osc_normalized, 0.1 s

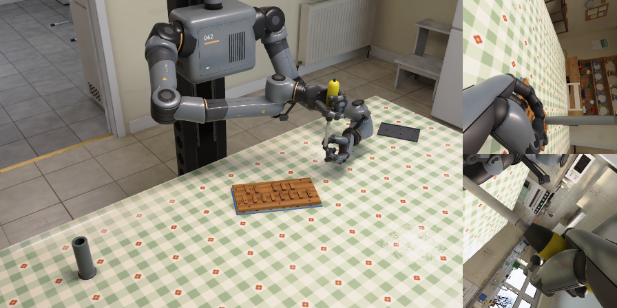R 649 102 273, 99 5 -10, -5 100 -2, 0, tips 38 57 105, 24 36 71, 6 36 70, -12 32 64. L 577 97 109, -25 -94 24, -80 34 50, 0, tips 18 -41 107, 24 -53 108, 6 -44 68, -13 -41 61. Base. Camera 1553 -823 950, -72 43 -55, 52 86 -2

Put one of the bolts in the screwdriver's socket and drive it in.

[0.002, 0.035, -0.003, -0.061, 0.003, 0.001, 1.00, 0.000, 0.000, 0.000, 0.000, 0.000, 0.000, 0.000, 0.000, 0.000, 0.000, 0.000, 0.000, 0.000, 0.000, 0.000, 0.000, 0.000, 0.000, 1.00, 0.000, 0.000, 0.000, 0.000, 0.000, 0.000, 0.000, 0.000, 0.000, 0.000, 0.000, 0.000, 0.000, 0.000, 0.000]
